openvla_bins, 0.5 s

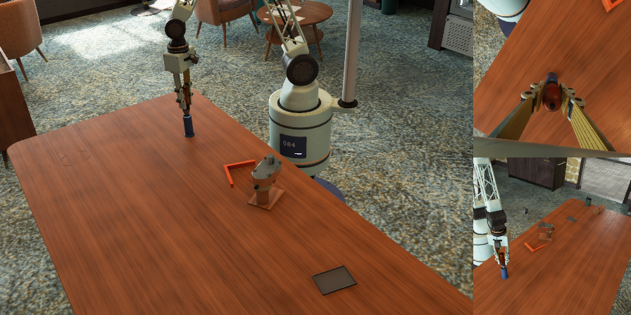R -225 -247 2117, 6 82 57, -47 53 -71, 36. Base. Camera 1161, -6 -82 -57

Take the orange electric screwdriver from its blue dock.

124 77 93 128 128 128 0 128 128 128
